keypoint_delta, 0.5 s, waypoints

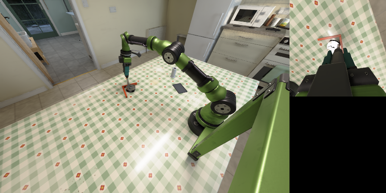R -139 393 621, -14 99 -6, -38 0 93, 37. Camera 547, 0 73 69, 100 0 0

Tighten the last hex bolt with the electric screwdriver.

R508499503484501535512500467
